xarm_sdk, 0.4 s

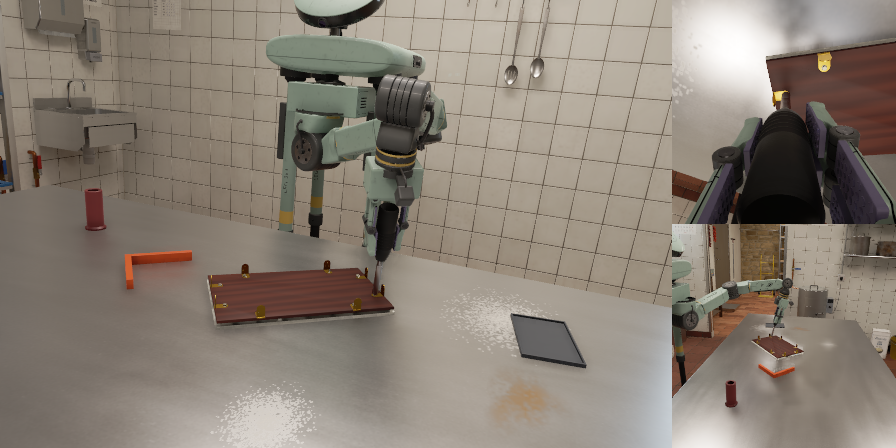R 694 315 137, -25 -8 -97, 48 -88 -5, 34. Base. Camera 1494 492 403, -91 -30 -29, -34 94 8
arm.set_servo_cartesian([693.7, 314.7, 136.9, -177.0, 14.8, 29.2])
arm.set_gripper_position(238)
base.move(0.0, 0.0, 0.0)

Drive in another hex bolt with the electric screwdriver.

arm.set_servo_cartesian([700.3, 316.7, 132.9, -182.9, 18.4, 10.8])
arm.set_gripper_position(3)
